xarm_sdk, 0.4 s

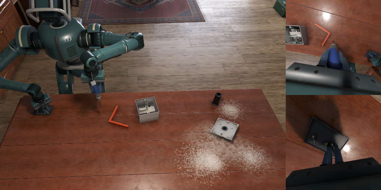R 352 -146 16, 1 0 -100, -64 77 -1, 9. L 429 242 295, 0 -1 -100, -1 -100 1, 29. Base. Camera 1171 470 1121, -64 2 -77, 4 100 -1
right.set_servo_cartesian([351.7, -145.5, 15.7, -179.7, 0.2, -140.3])
right.set_gripper_position(69)
left.set_servo_cartesian([428.8, 242.0, 295.3, 179.7, -0.1, -0.8])
left.set_gripper_position(226)
base.move(0.0, 0.0, 0.0)

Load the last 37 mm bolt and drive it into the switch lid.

right.set_servo_cartesian([352.3, -146.1, 15.7, -179.6, 0.2, -140.4])
right.set_gripper_position(0)
left.set_servo_cartesian([428.6, 241.9, 296.1, 179.7, -0.2, -0.8])
left.set_gripper_position(0)
base.move(0.1, 0.1, 0.0)
